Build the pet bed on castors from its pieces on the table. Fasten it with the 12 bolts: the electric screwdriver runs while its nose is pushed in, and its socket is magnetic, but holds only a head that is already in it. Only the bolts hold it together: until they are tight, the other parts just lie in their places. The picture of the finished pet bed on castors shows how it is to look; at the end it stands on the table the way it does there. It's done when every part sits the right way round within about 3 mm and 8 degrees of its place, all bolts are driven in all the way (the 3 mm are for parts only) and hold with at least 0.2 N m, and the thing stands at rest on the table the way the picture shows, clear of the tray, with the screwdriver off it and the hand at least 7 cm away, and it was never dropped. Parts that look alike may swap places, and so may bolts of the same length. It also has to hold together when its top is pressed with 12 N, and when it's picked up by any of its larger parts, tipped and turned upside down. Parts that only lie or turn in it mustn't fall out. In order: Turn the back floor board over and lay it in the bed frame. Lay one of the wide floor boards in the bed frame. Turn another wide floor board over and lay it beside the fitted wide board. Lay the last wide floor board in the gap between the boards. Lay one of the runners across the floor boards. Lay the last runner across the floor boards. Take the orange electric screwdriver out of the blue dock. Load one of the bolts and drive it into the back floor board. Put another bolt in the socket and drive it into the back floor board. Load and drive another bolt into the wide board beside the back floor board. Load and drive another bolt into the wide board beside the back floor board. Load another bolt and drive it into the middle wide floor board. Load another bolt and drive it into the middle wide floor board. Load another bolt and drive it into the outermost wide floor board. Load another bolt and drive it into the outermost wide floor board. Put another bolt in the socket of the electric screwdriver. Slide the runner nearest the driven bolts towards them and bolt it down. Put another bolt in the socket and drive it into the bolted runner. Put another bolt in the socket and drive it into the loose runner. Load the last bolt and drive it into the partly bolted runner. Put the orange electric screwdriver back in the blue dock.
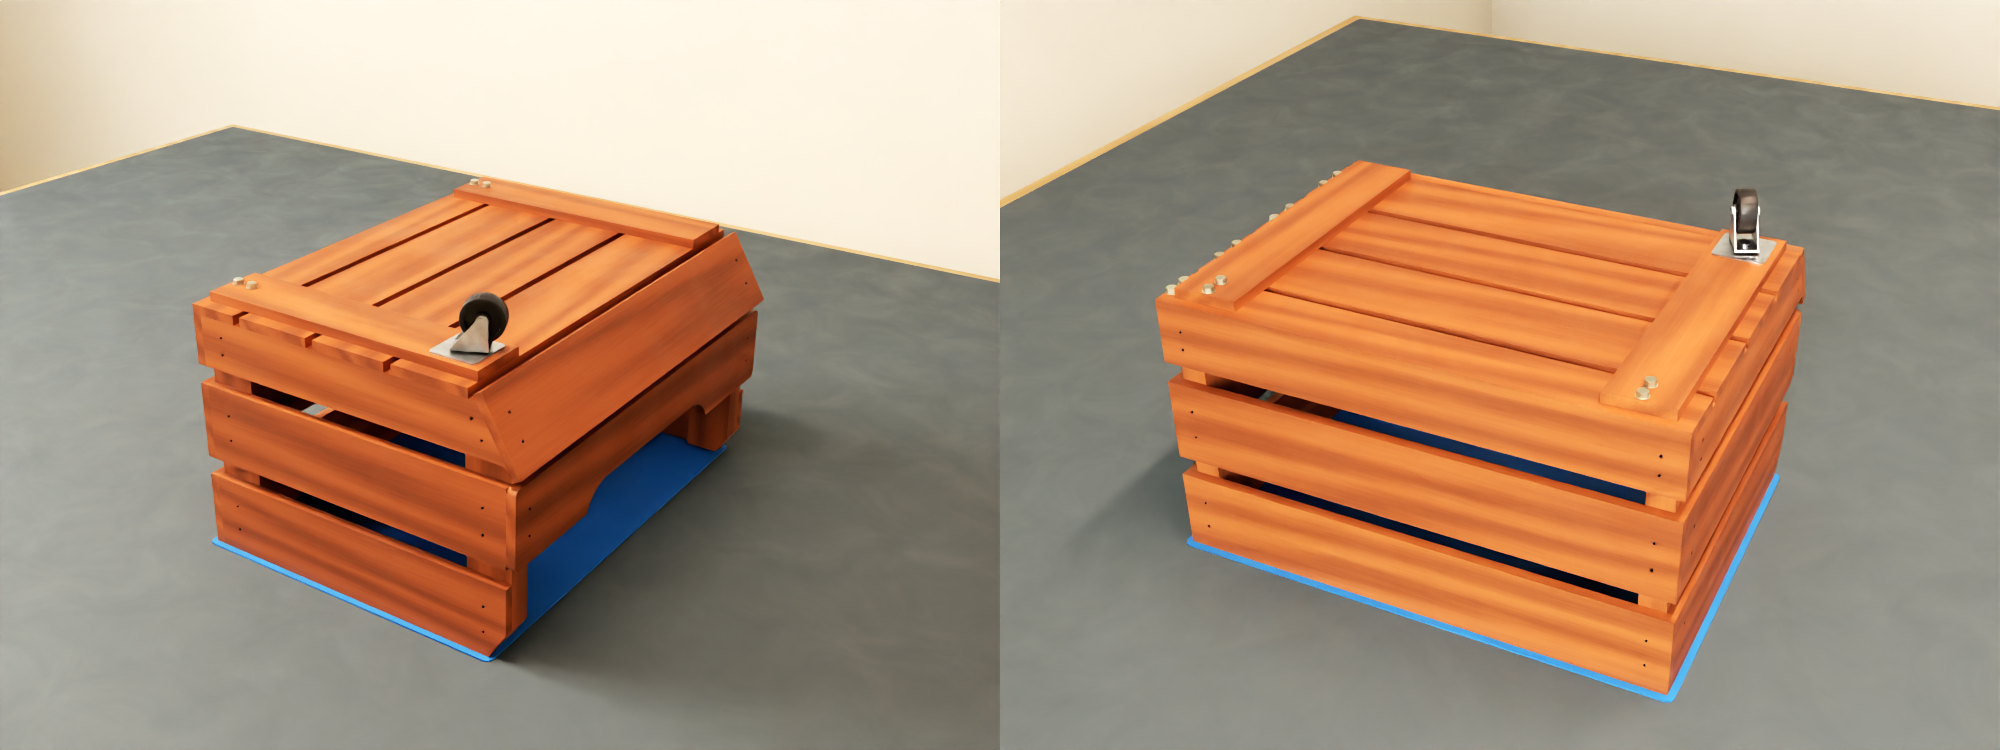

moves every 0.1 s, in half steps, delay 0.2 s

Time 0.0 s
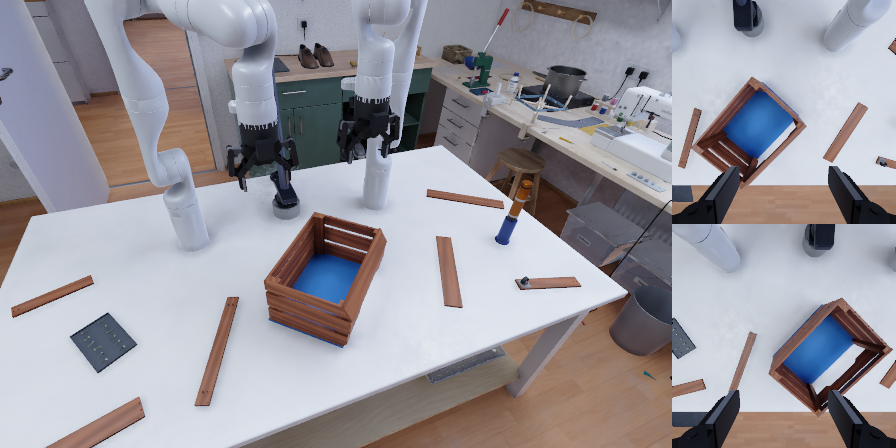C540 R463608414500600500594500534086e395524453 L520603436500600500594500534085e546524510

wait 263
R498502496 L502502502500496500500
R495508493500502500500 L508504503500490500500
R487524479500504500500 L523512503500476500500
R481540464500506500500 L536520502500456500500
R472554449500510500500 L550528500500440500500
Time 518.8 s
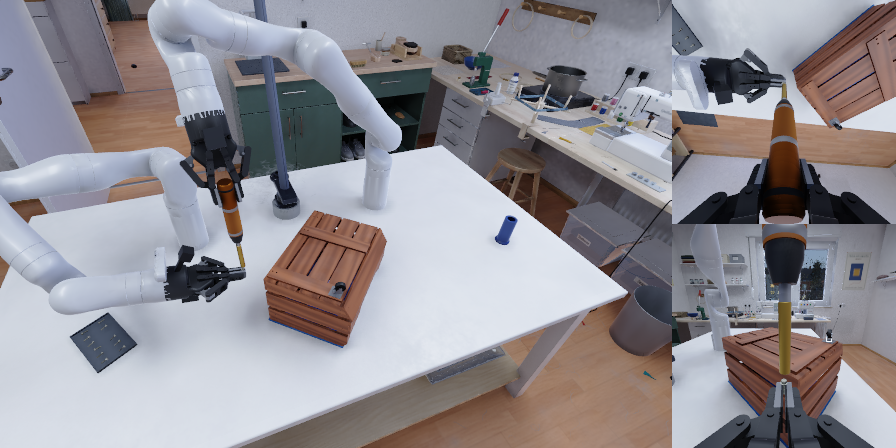C540 R446655391593515533534500406002e316596396 L449600391522588458588500547030e490554470

L500508502
L500508502
L500508500
L500514500
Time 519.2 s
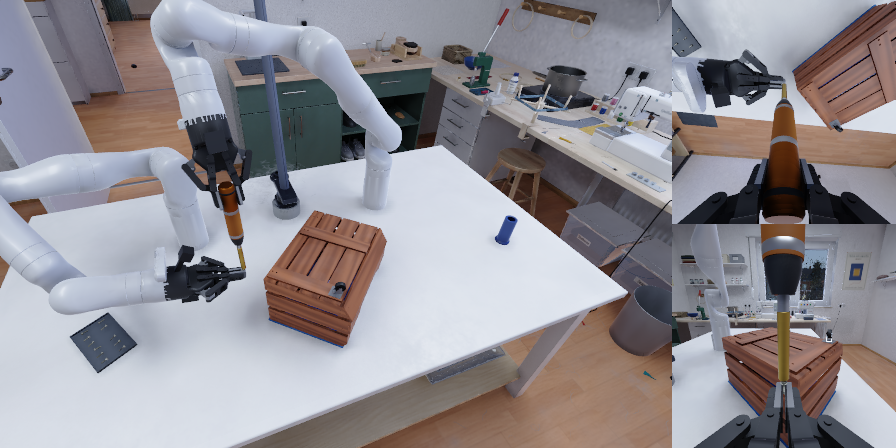C540 R446655391593515533534500406002e316596396 L449602391522588458588500547030e492552471

L500516500
hold
L500512500
L500512502
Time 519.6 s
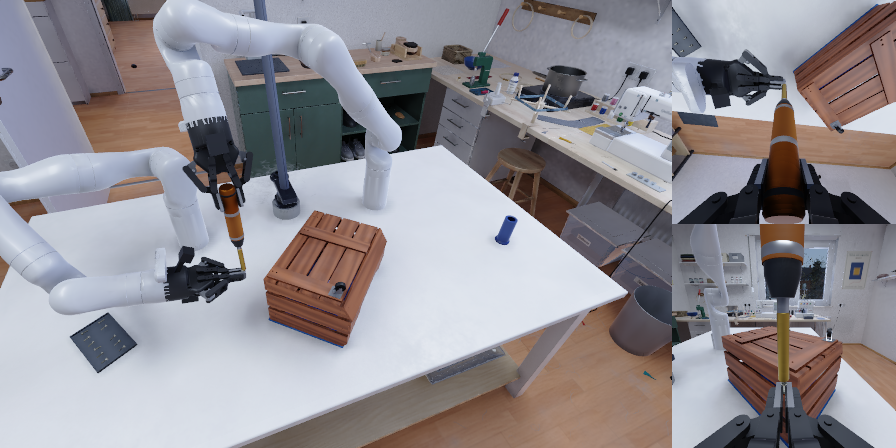C540 R446655391593516533534500406002e316596396 L449603391522588457588501547030e492552471

L499512504
hold
L498510502
R502494500500500500500 L500502500
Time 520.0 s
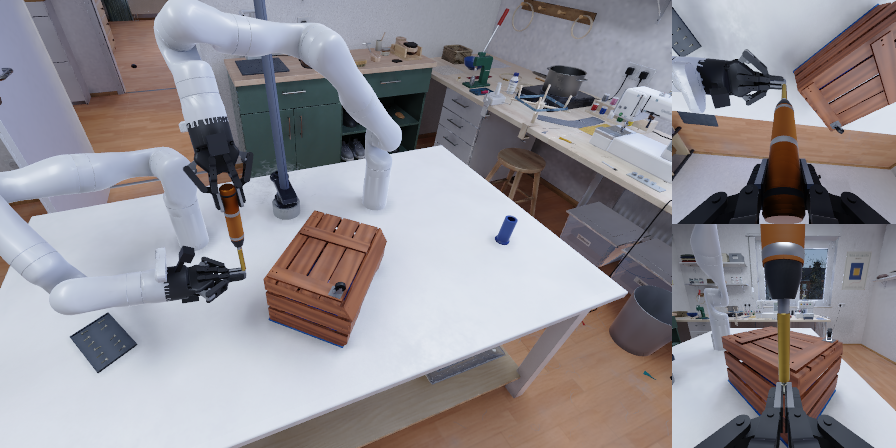C540 R446655391593514533534500406002e316597396 L449603391522588457588501547030e493551471

L500500498
hold
R498498500 L500506498
hold
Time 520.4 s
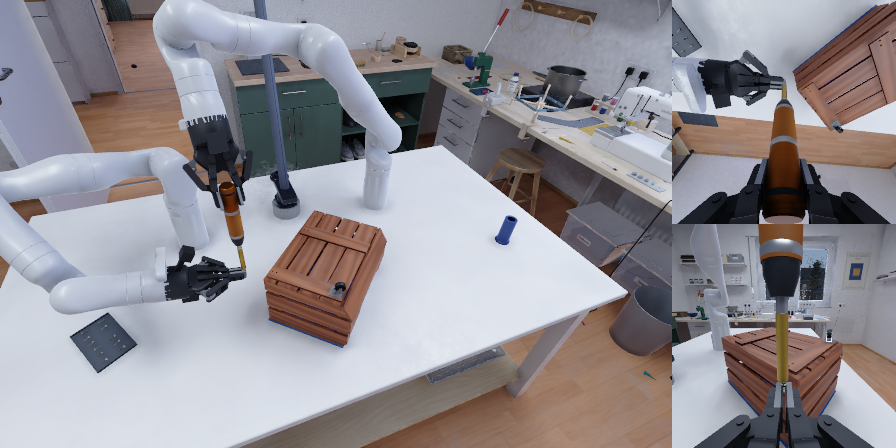C540 R446655391593515533534500406002e316596396 L449602391522588458588500547030e492552471

hold
hold
hold
R500498500
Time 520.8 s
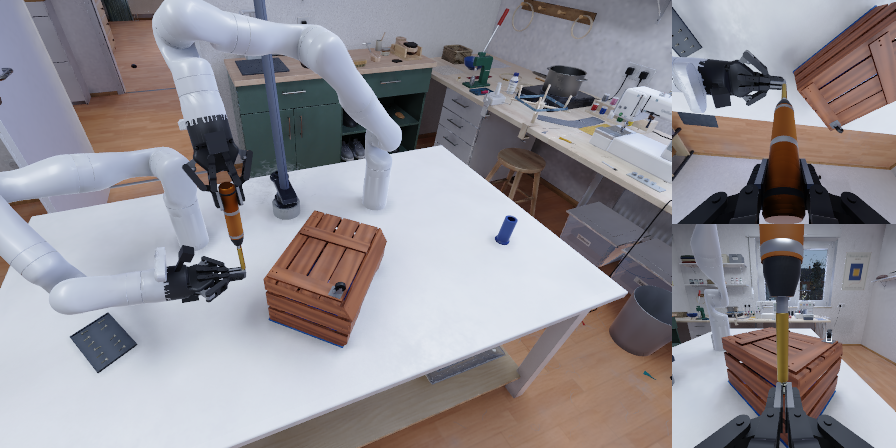C540 R446655391593515533534500406002e316596396 L449602391522588458588501547030e492552471

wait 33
L500502500
L502494500
L502492500
hold
L500498500
L498502500
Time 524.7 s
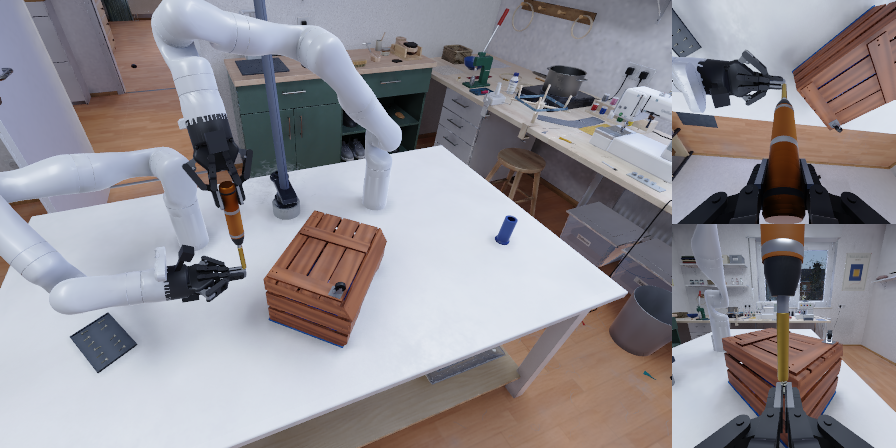C540 R446654392593515533534500406002e316596396 L449601391522588458588500547030e492553470

L500504500
L500508500
L500512500
L500514498
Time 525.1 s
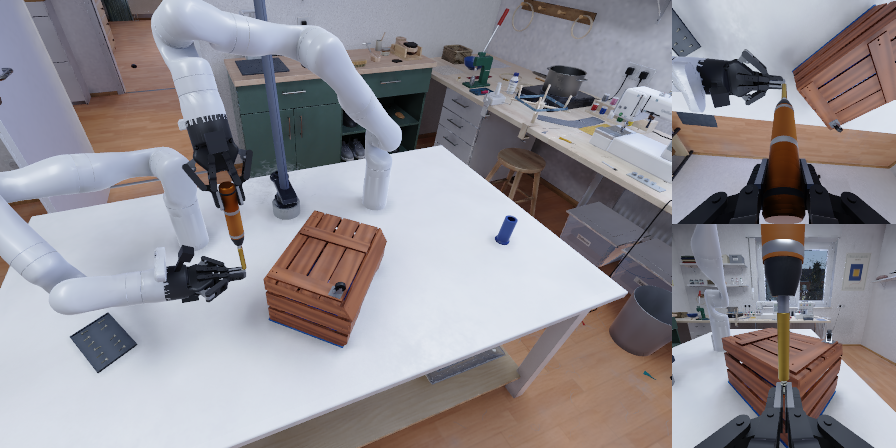C540 R446655391593515533534500406002e316596396 L449602391522588458588500547030e492552471

L500514500
L498514502
hold
L498512502
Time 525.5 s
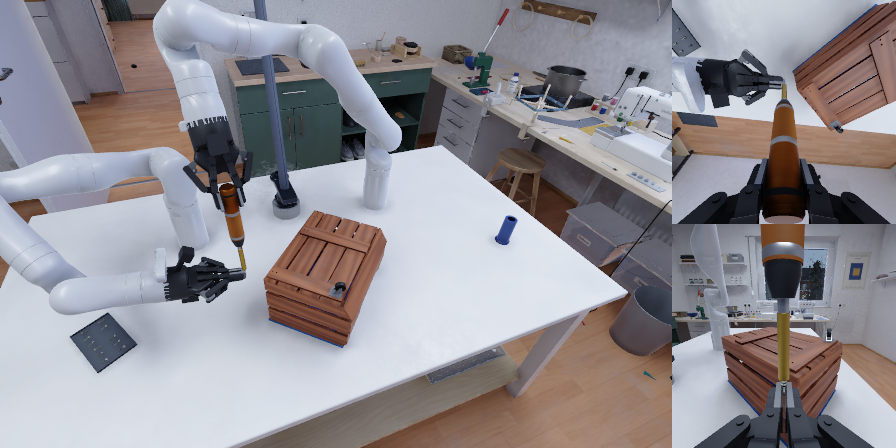C540 R446655391593515533534500406002e316596396 L449603391522588457588501547030e493551471

L500508502
L500502500
L502498500
hold
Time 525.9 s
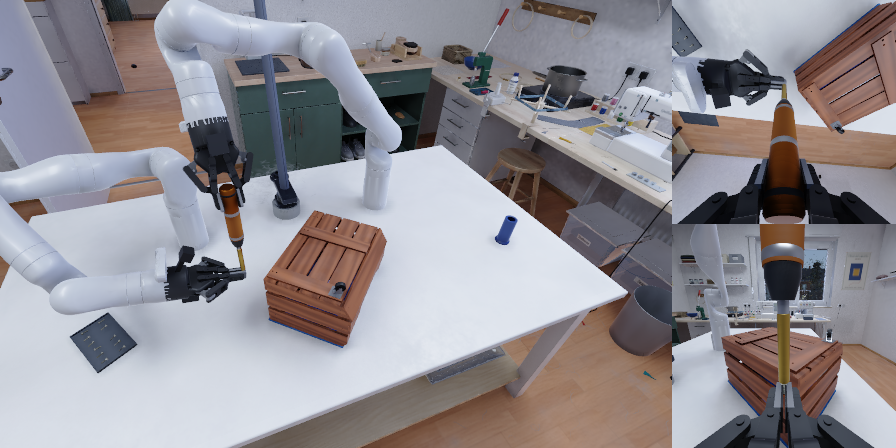C540 R446655391593515533534500406003e316596396 L449603391522588457588501547030e492551471

hold
hold
hold
hold
hold
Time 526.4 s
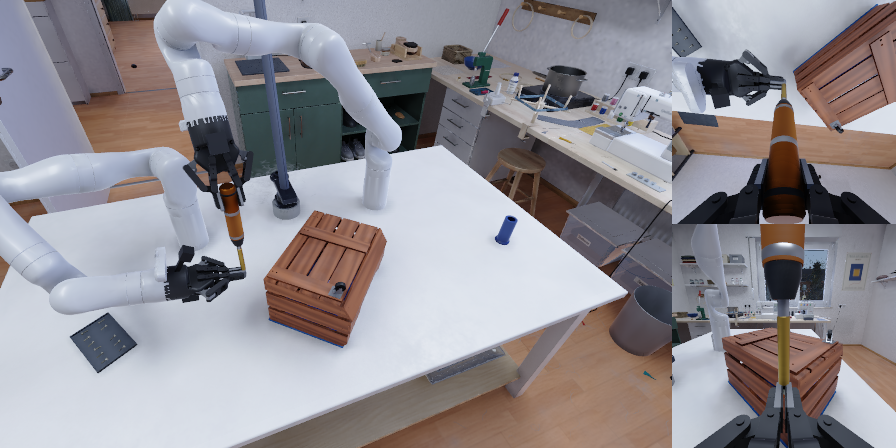C540 R446655391593515533534500406002e316596396 L449602391522588457588501547030e493551471

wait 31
R500498500500500500514
R500500500500500500506
hold
hold
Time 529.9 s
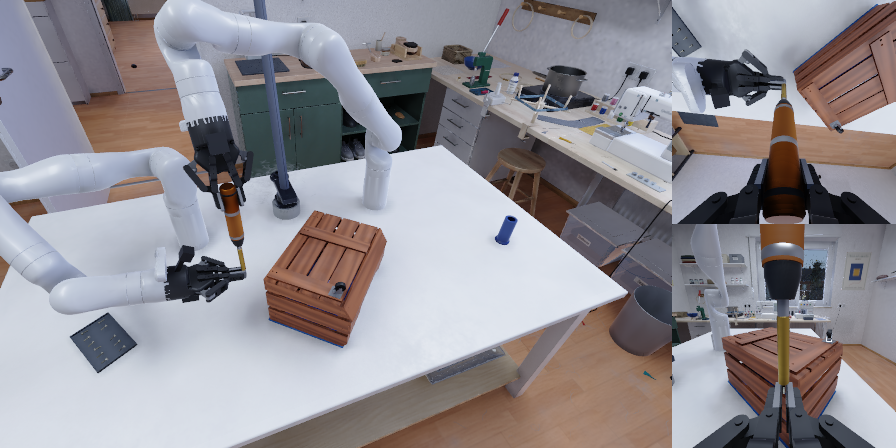C540 R446654391593515533534500406021e316596396 L449603392522588459589500546030e493552471

hold
hold
hold
hold
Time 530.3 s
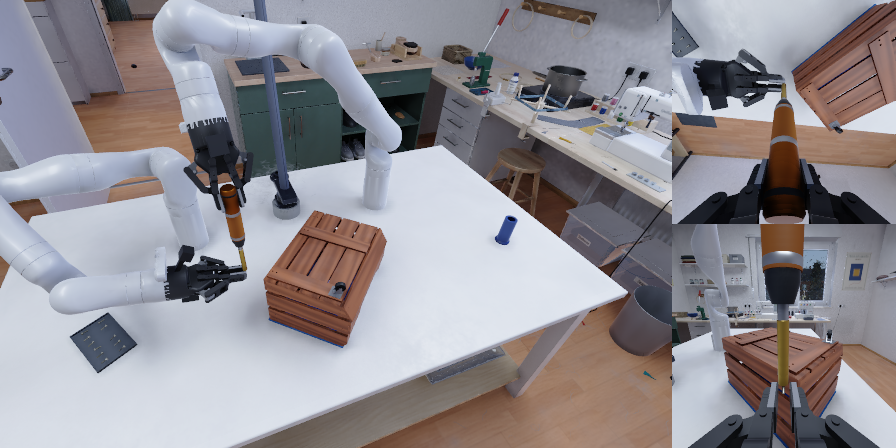C540 R446655391593515533534500406012e316596396 L449603391523588458588500547030e492552471

hold
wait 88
R498498498
hold
R487498494498500500500
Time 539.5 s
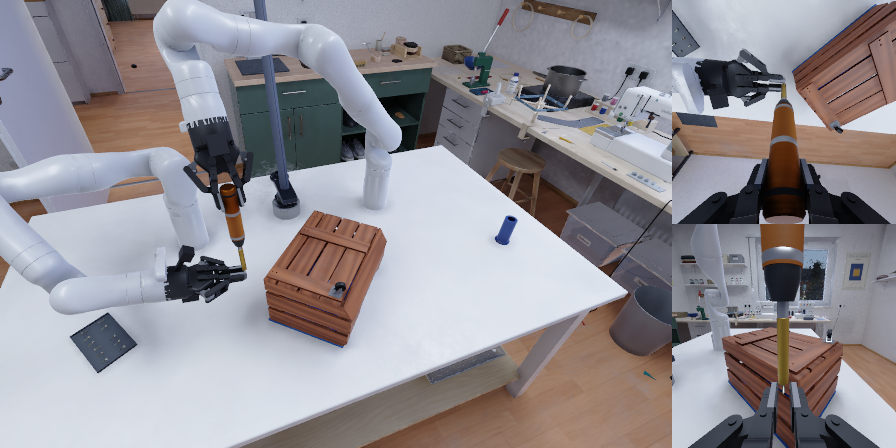C540 R446655391593515534534500406012e316596396 L449603391522588458588500547030e492552471

R470498490496500502500
R447506482489500511500 L507496509
R429518481481496523497 L517492524
R419528480473494529506 L529488543
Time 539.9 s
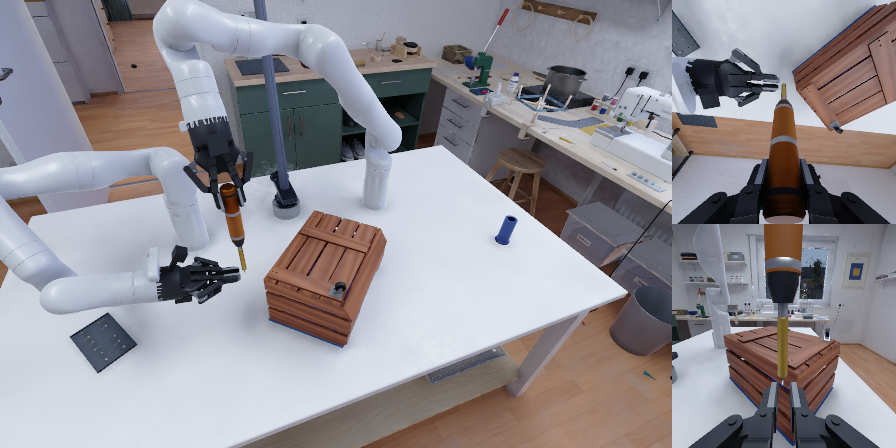C540 R440655389592520533534497406012e315592400 L450603392523588458588500547030e493551471

R417534482470492534500 L540490560
R417536482466490536500e531410540 L547492571
R411542479465488541514 L554490580
R404548476463486545500 L561492587
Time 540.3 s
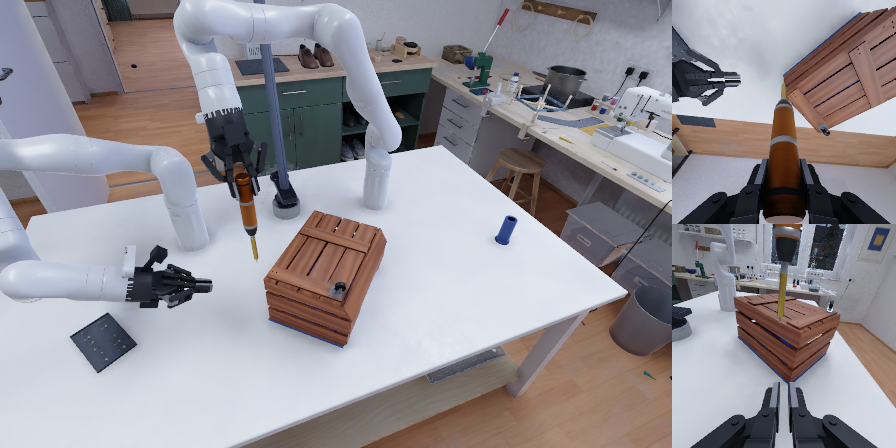C540 R422662385583547530540486410008e318574409 L458601403522588457589500546030e505539481

R398548474463482547500 L564496591
R398546474464480549500 L566498591
R400546474466480549485 L564498591
R402546476468478550500 L560498591
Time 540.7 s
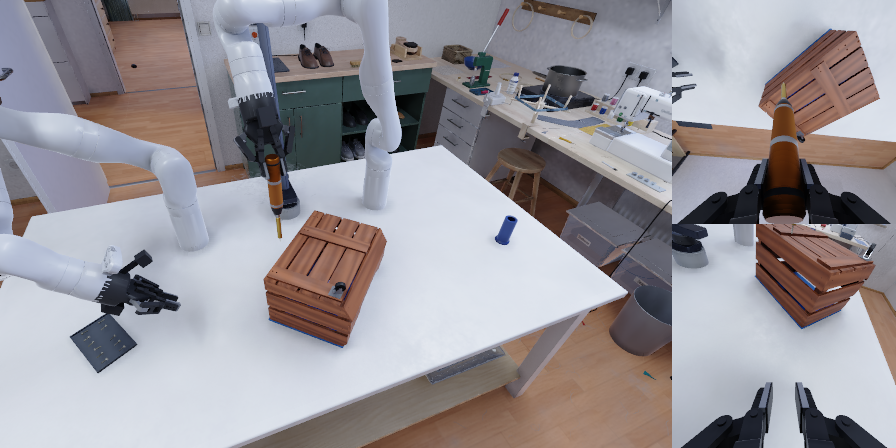C540 R401672380560578521556479420023e326558417 L471601422522588457589501546030e521528497

R402544474470476552500 L560496591
R406540471472476552500 L562496591
R410540473476478549500 L557498586
R420538476479478543500 L548504575
